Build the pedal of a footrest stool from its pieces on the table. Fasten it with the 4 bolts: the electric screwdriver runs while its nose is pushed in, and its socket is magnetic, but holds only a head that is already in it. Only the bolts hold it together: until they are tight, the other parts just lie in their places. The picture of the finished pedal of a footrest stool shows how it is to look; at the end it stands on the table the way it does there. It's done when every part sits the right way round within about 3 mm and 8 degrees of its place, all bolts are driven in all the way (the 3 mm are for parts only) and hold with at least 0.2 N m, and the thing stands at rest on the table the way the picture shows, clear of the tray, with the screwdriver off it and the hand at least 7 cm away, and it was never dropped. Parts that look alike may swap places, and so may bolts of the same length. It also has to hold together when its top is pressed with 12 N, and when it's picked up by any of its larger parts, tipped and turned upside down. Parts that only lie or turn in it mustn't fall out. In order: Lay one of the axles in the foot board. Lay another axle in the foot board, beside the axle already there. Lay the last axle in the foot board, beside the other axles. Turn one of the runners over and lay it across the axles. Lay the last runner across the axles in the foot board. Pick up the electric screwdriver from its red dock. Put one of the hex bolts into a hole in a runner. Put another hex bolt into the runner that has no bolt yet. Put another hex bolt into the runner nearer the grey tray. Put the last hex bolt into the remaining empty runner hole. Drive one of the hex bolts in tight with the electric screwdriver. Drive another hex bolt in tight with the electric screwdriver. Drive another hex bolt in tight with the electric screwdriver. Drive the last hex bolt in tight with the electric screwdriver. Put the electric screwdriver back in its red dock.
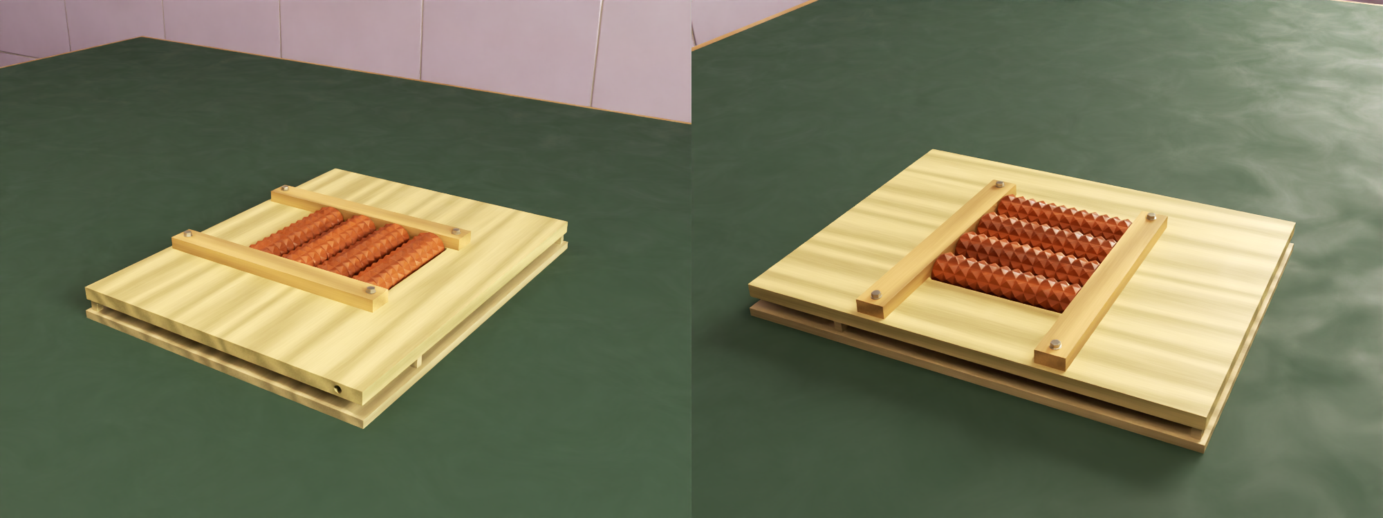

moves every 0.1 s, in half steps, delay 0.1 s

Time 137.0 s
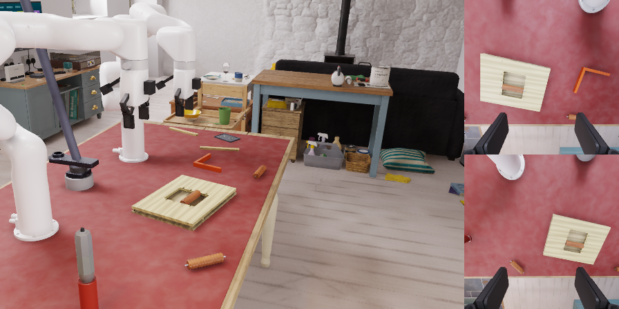C520 R432593559500600500525499597089e337543515 L460604635500600500525500597089e394537719

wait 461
R500500500500500500460 L500500500500500500460
R508508492500500500460 L512508505500500500460
R519518483500502500460 L526518512500498500460
R530532472500512500460 L546532522500490500460
R541540466500524500500 L564540526500482500500
R542542461500532500500 L573544530500472500500
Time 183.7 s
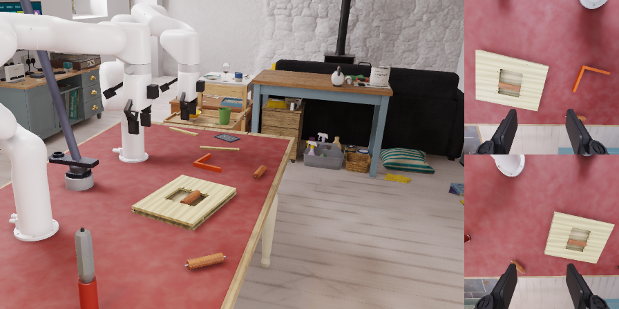C520 R437597555500600500530500595060e339542517 L466609638500600500520500598060e396536716

R535538467500536500500 L570542529500466500500
R530532470500538498500 L568536527500462498500
R528532469500540500500 L568538527500460498500
R528526471500538498500 L566536526500462498500
R528528471500538498500 L566538528500462500500
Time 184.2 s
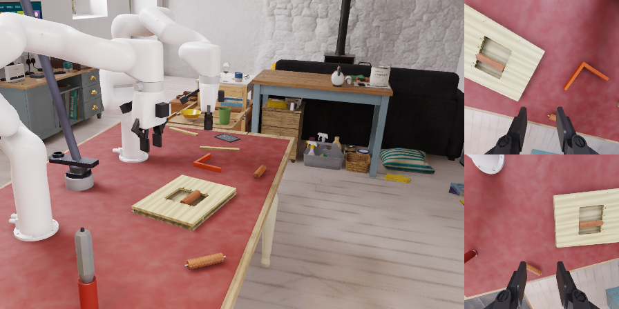C520 R446606546500600500560500580044e343539523 L485619645500600500489500599043e401535706

R527530473500538498500 L562536528500462498500
R527532473500540500500 L561538531500460498500
R527528475500538500500 L560538529498462499500
R527526473500538500500 L567542529500460500500
R525524474500538498500 L566540526500462500500
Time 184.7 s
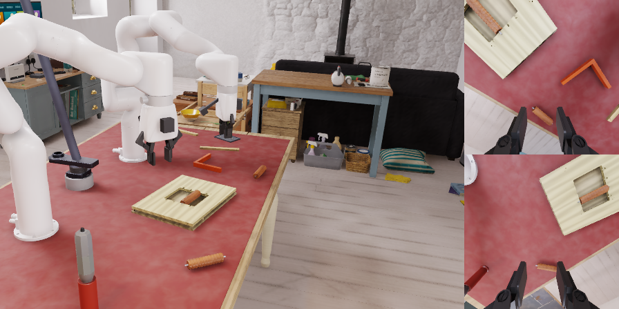C520 R453614539499600500584500555044e349537529 L501629653499600500455500589043e410537696

R525526476500538498500 L563540522500464498500
R527530473500538500500 L562542528500462498500
R527530473500538500500 L560544527500462498500
R527530473500538498500 L555546526500462500500
R529530475500538498500 L556546528500460500500
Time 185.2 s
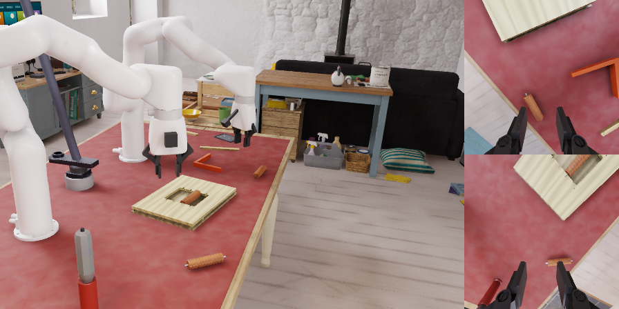C520 R460621532500600500597500523044e357535534 L517640660500600500428499569043e423542685

R528532473500538500500 L555548524500462498500
R527530473500540500500 L555552522500462498500
R527528473500540498500 L550562521500468498500e549540464
R527526475500538498500 L546570522500474498500
R525528476500536500500 L528566516500486500500
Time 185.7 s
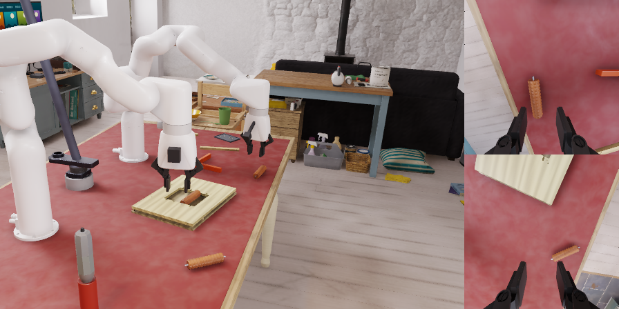C520 R467629525500600500599500488044e367536540 L531654666500600500409500542043e436552676

R526526471500538500500 L519550510
R524528472500538500500 L507526503
R525530476500538498500 L500512500500500498500
R525532474500540498500
R527532473500538500500
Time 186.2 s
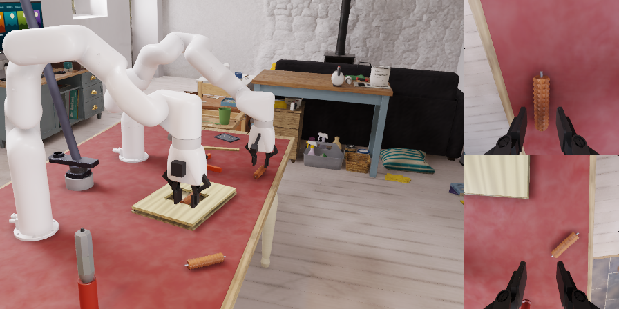C520 R473636519500600500589500455044e378538545 L534663668500600500407500538043e440555675

R527532475500538500500
R526534478500538500500e546520522
R523532476500538498500
R524536480500536498500
R523540476498538500500
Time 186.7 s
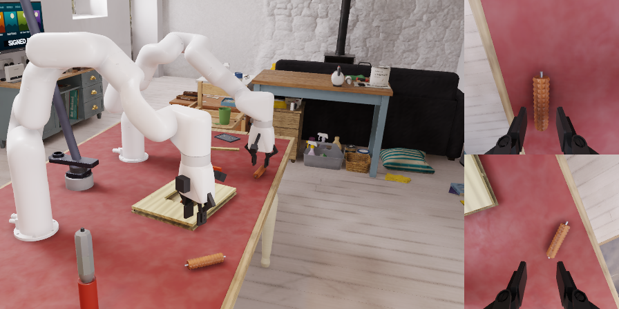C520 R480645512500600501568500427044e390544549 L534663668500600500408500538043e439555675

R524542480500538500500
R528554479500536500500
R525566474500530500500
R519562483500518498500
R508546490500508498500
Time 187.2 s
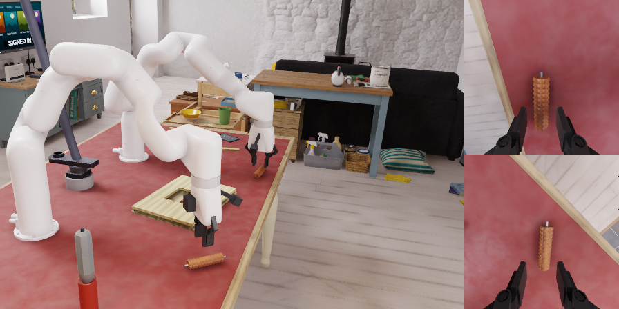C520 R487659506499600501543501410044e403552551 L534663668500600500408500538043e439555675

R503524495
R500512500
hold
hold
hold
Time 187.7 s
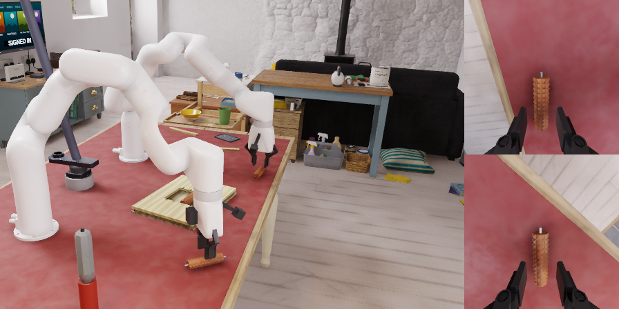C520 R487664505500600500541500409044e405554551 L534663668500600500408500538043e439555675

hold
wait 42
R498510500 L502510500
R499524502 L502524500
R497530503 L500530500
R499524502500500500470 L500524500500500500471
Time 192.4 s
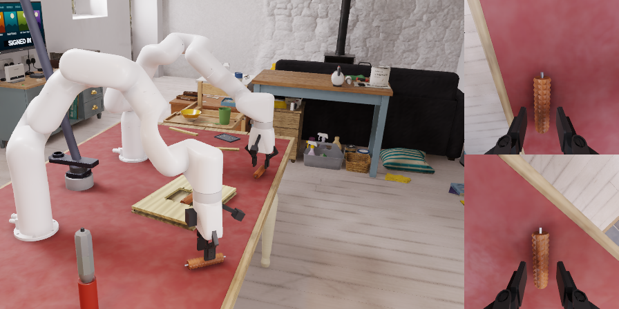C520 R487667506500600500541500409044e406555551 L535666668500600500408500538043e441557674

R500512500 L500514500
R498506500
hold
hold
hold
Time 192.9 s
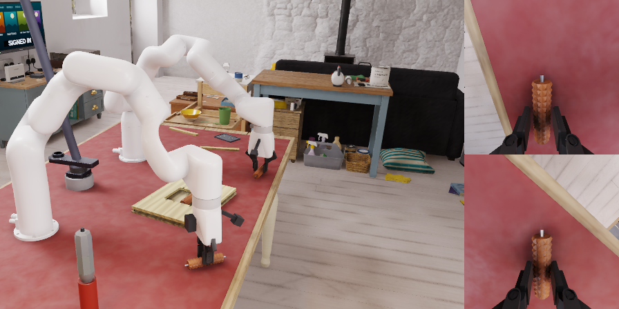C520 R487669506500600500541500409022e407555551 L535669668500600500408500538024e442557674

hold
hold
hold
R500494500 L500494500
R500486500 L500486500
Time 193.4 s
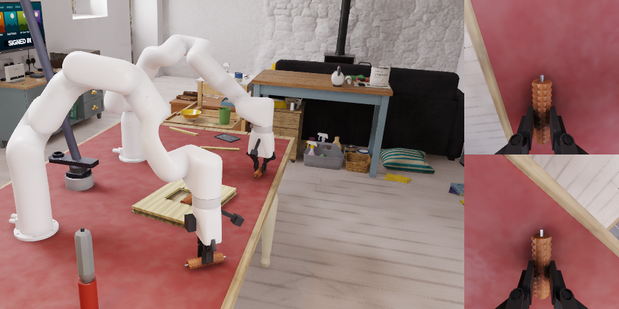C520 R487669506500600500541500409022e407555551 L534669668500600500408500538023e442557674

R502474500 L502474500
R500468500 L502468500
R500470500 L500470500
R500478500 L500478500
R500488500 L500488500
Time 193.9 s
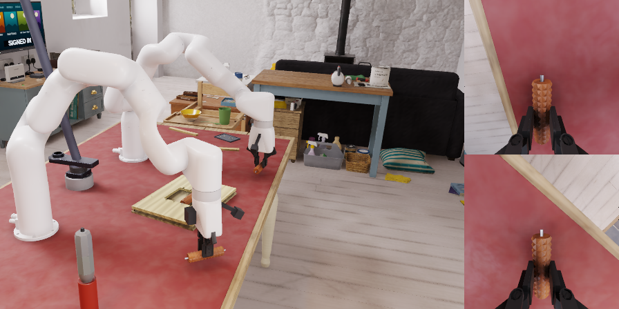C520 R487663506500600500541500409022e404553550 L535663668500600500408500538023e440555675

hold
L500498500
hold
hold
Re483484446 Le516486560
hold
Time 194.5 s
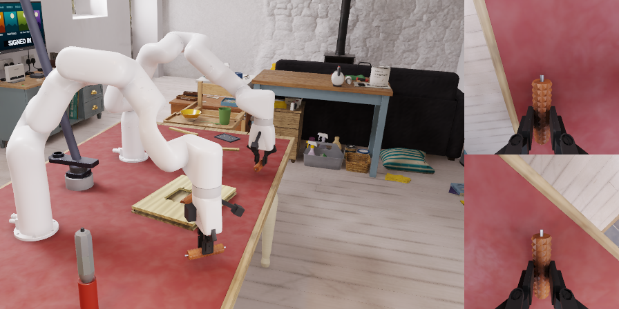C520 R487662506500600500541500409022e403551547 L535662668500600500408500538023e440554680

hold
hold
hold
hold
hold
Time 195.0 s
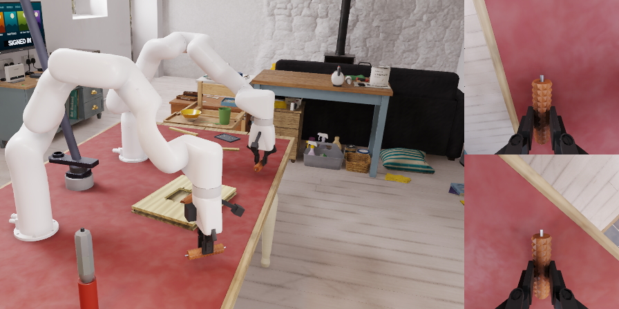C520 R487661506500600500541500409022e402550544 L535661668500600500407500538023e441553683

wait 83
R500496500
R499482504
R497468515500504500500
R491458539500514498500
R483458559500526498500
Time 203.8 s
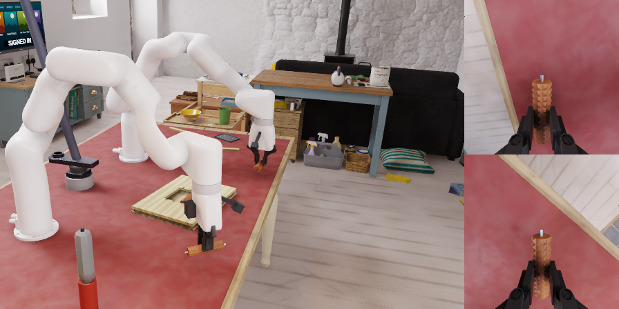C520 R486657508500600500539500408022e397547545 L535661668500600500407500538023e441553683

R483466559498532499500
R485478551498536499500
R486488546500538498500
R488488544499538496500
R488488546500538498500
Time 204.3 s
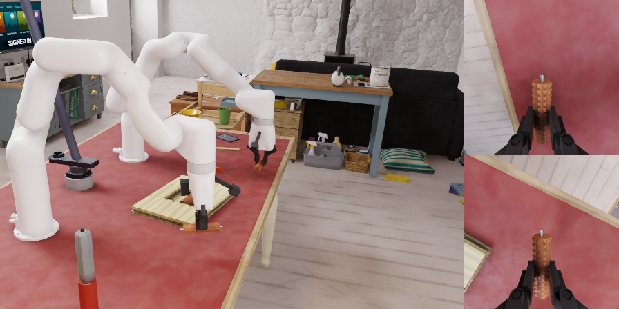C520 R482650522503600499509499400022e388542548 L535661668500600500408500538023e441553683

R491492547500536498500
R491494547500538498500
R487496548501538496500
R487494548501538496500
R487494542501538496500
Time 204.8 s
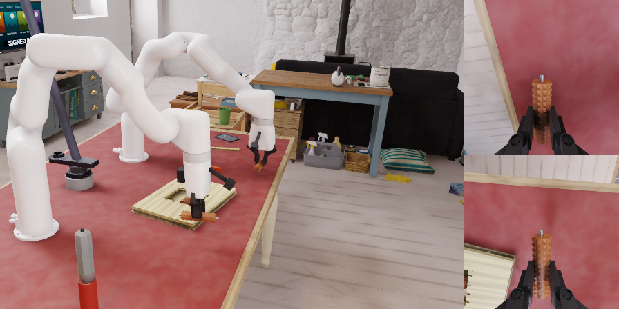C520 R479649534505600498475499403022e382540549 L535661668500600500408500538023e441553683

R490496544501538498500
R485500543500538498500
R490498544501538496500
R488498546501538496500
R488496546501536496500
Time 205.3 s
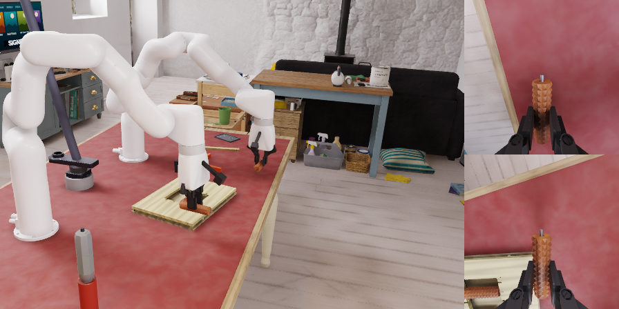C520 R476648545507600497443501418022e378538550 L535661668500600500407500538023e441553683

R487496548501536496500
R487498548501538496500
R490498545503538495500
R490500544503538495500
R490500544503538495500
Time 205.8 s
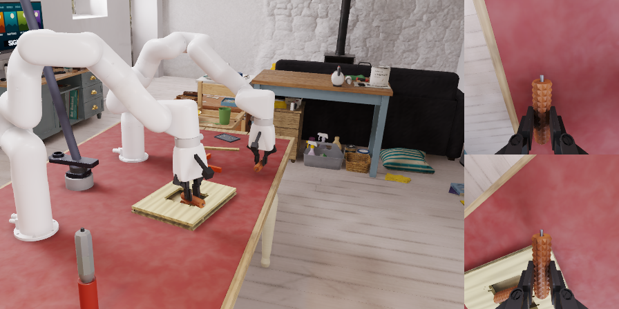C520 R473647557510599495421505439022e375538550 L535661668500600500407500538023e441553683

R489498548503536495500
R486500544501536496500
R486500544503538495500
R487502548503538495500
R488502546503538495500
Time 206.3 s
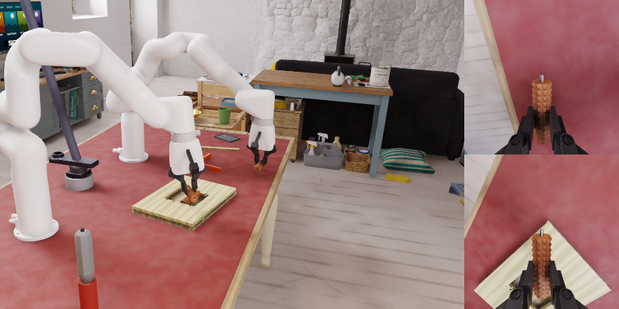C520 R470647570512599494404510473022e373537550 L535661668500600500407500538023e441553683

R489502548503538495500
R488502546505536495500
R488502546505536495500
R488504544505538495500
R486506546503536495500
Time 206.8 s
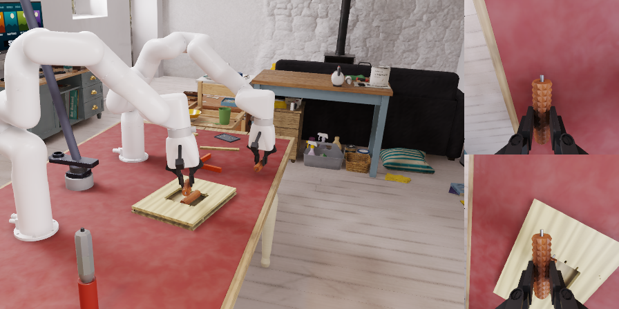C520 R467648582514599493401515507022e372537553 L535661668500600500407500538023e441553683

R489508548503536495500
R489512550505536495500
R484522555505536495500e504508534
R479536558503532495500
R484548547501520496500
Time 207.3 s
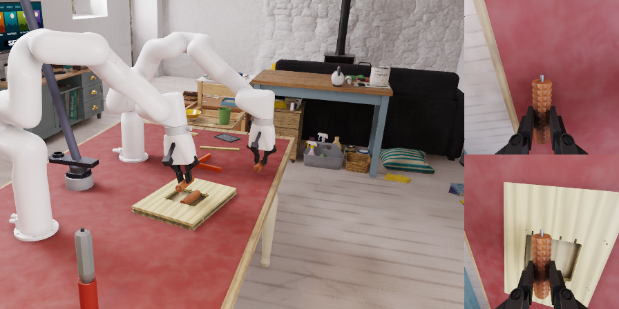C520 R463652595516598492409518538022e373539560 L535661668500600500408500538023e441553683

R492552529501508498500
R495546514
R497530505
R500516498
hold
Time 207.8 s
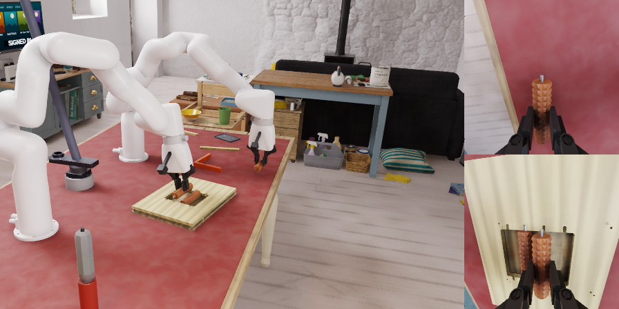C520 R461663601517598491412519544022e377542567 L535661668500600500408500538023e441553683

hold
hold
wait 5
R500500502500502500500
hold
hold
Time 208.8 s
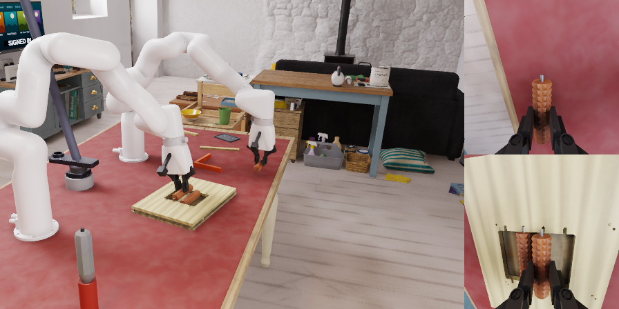C520 R461663601517598491413519545022e377542567 L535661668500600500407500538023e441553683

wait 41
R500504500
R500508500
R500512498
R500510500
R500508500
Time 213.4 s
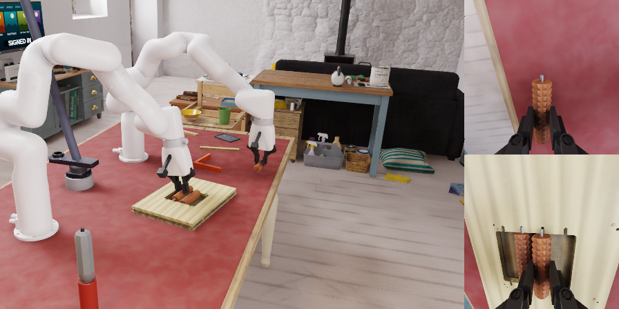C520 R461665601517598491413519545022e377542568 L535661668500600500407500538023e441553683

R500506500
R500506500
hold
R498504500
hold
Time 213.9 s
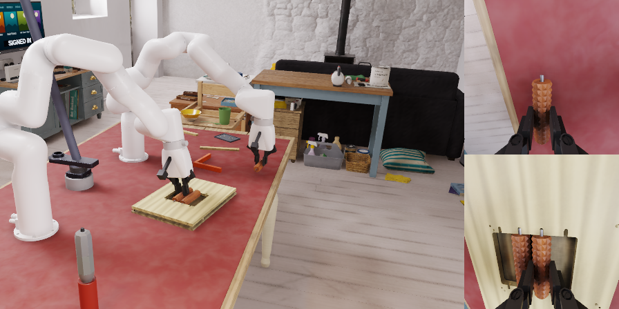C520 R461666601517598491413519545022e378543569 L535661668500600500407500538023e441553683

R500504500
hold
R500502500
hold
R500500500
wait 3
Re504498493
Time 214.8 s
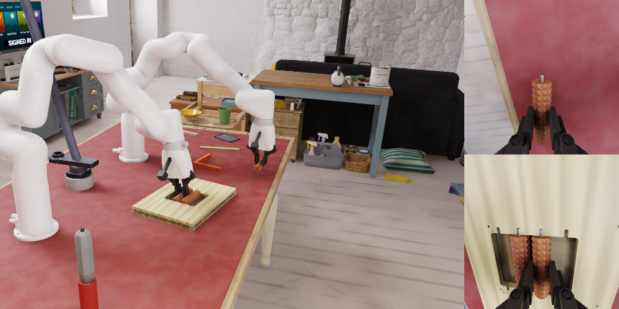C520 R461667601517598491413519545022e378543569 L535661668500600500407500538023e441553683

hold
hold
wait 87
R500500500500500500515
R500500500500500500507
hold
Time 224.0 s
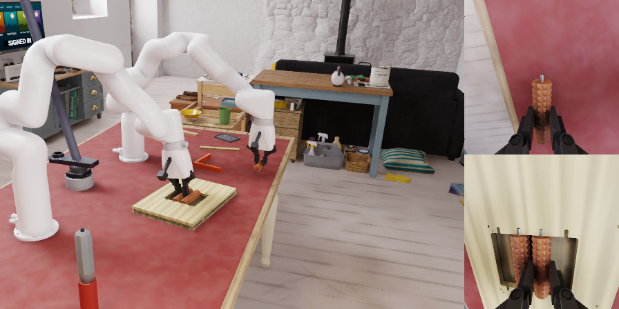C520 R461667601517598491413519545026e379543568 L535661668500600500407500538023e441553683

hold
R501490498 L497490497
R494474501 L492474492
R496448493500500500514 L482458476
R497426480500498502500 L465452455500500502500
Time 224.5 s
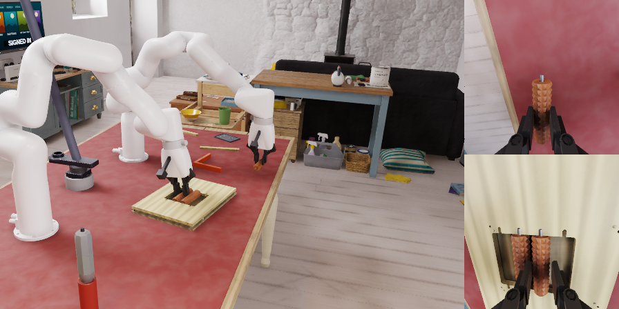C520 R460663601517598491413519545029e376541565 L534658667501600500407501538023e438550684

R503416454503496505500 L447458432501502504500
R511418432507496511500 L437464416503504505500
R516430412508494517500 L432476413
R519440407511490520500 L431484409503504505500
R523448398513488522500 L429490410503504505500
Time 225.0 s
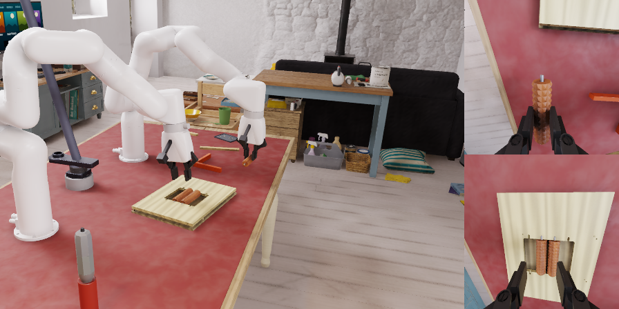C520 R462644586510599497409510541043e369536549 L519649648498600502408497539023e429545682

R525454396518486524500 L427494408504504507500
R521458396519484526500 L429494410501502506500
R519458391518484524500 L431494407501502506500
R509460391520484524500 L428498406501504506500
R501462393520484524500 L430502412503504505500
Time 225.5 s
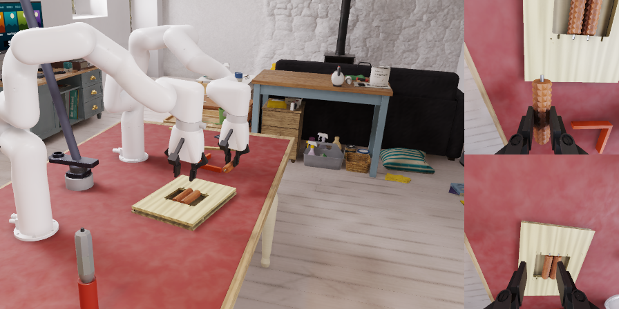C520 R468632558489599512405486528043e374537548 L501647624493600504410492542023e424545678

R491462393522482522500 L432504411503502505500
R483462393521482520500 L431508409501502506500
R475462393521480520500 L430522412501504506500
R467462395521480518500 L437530418
R459462397522478515500 L449542432500502502500
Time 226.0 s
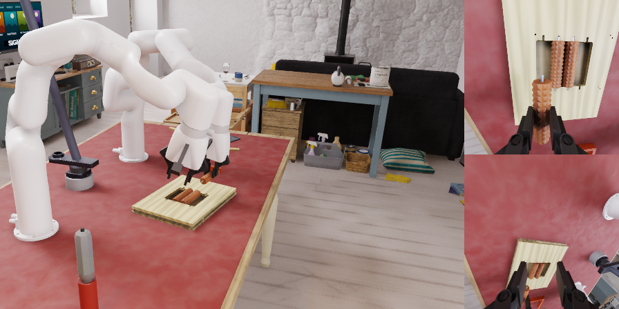C520 R464622531469592526406466507043e386541546 L483650601488599506411487544023e424549669

R453464396521478511500 L467552456
R446468404521476509500 L485552481
R443468405520476506500 L494540493
R437470406518474500500 L498524499
R431474407515474494500 L500512502
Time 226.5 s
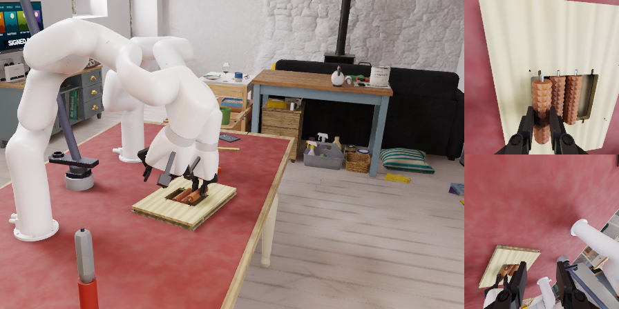C520 R450613505457584534410461481043e391544539 L476662593488599506412486545023e426553664

R428480414510476489500
R420488414507476486500
R415496417502476481500
R412506424499478480500
R412514432495480481500
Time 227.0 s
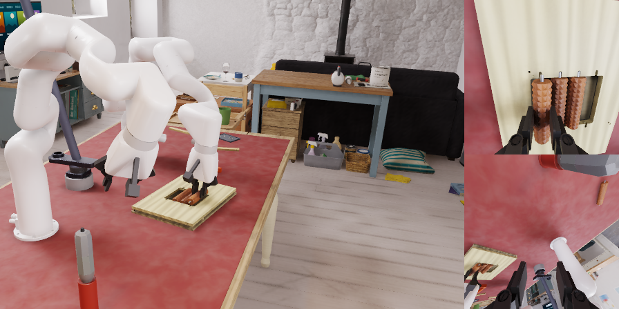C520 R430609483461587531412475459043e378539534 L476663593488599506412486545023e426553664

R407522436493482479500
R404528443493482477500
R404536451491484478500
R404544459489484480500
R405546463487486480500
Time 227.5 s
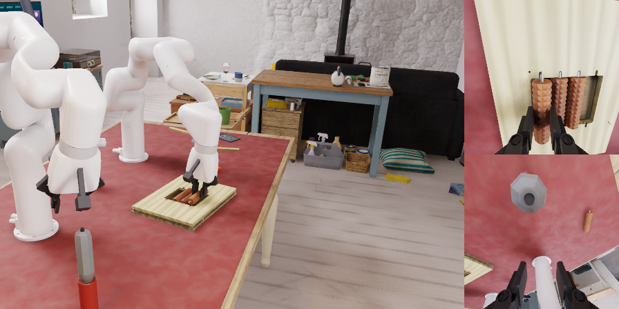C520 R405617468474594521416489447043e351536533 L476663593488599506412486545023e426553664

R402554470487486480500
R403556472487488478500
R409558478487486480500
R404562477488488482500
R409564478488490484500
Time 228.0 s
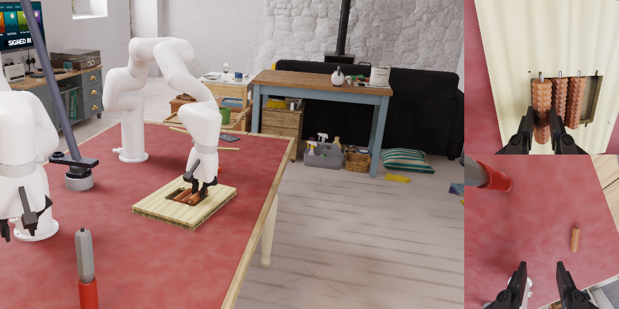C520 R383629461488599510421496439043e330540538 L476663593488599506412486545023e426553664

R409566478489492486500
R409570478491494488500
R415574481492496492500
R424580483494498493500
R435584487
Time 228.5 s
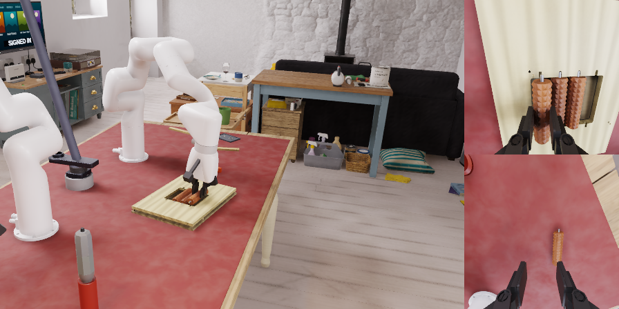C520 R358649455499600501426500433043e320544543 L476663593488599506412486545023e426553664

R455572490498498499500
R474554494
R489534496
R500516498
hold
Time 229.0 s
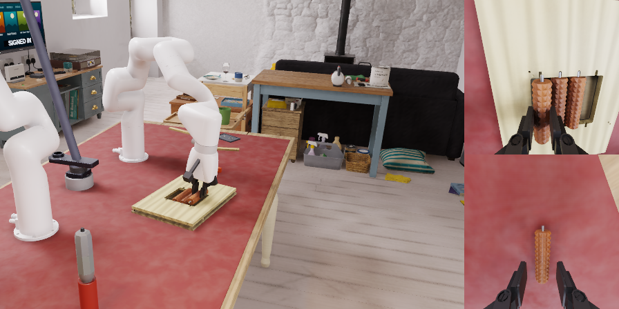C520 R349663453501600501427501432043e323543536 L476663593488599506412486545023e426553664

R500500500
R500500500498502500500
hold
hold
R500498498500500500500e665450486 Le557504542
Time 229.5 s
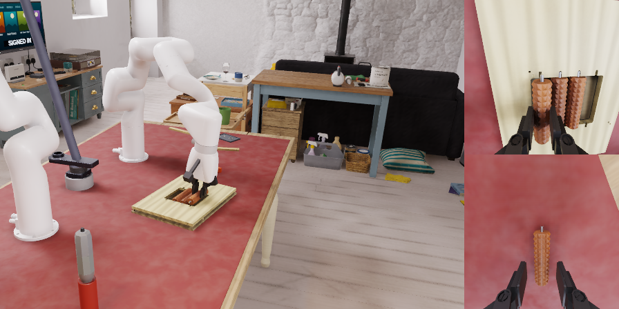C520 R349664453500600500426500433043e324543536 L476663593488599506412486545023e426553664

hold
hold
R487510505 L496494491
hold
R500500500
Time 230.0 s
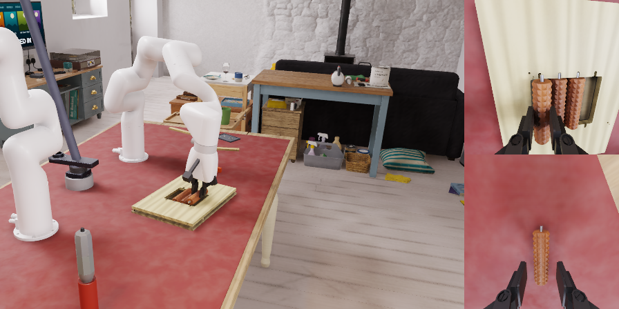C520 R349663453500600500426500432043e345536534 L477663593488599507412486545023e433553669

hold
hold
R500500500
hold
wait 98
R500506500 L500502500
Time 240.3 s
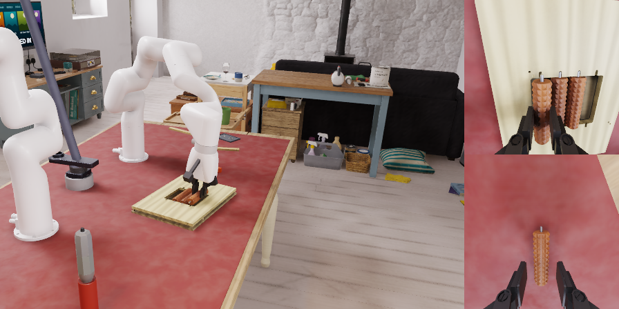C520 R349663453500600500426500432043e345536534 L476663593488599506412486545023e433553669

R500520502 L500510500
R501528504 L500516502
R500524500 L500514502
R499516496498500500471 L502506500
L502504500
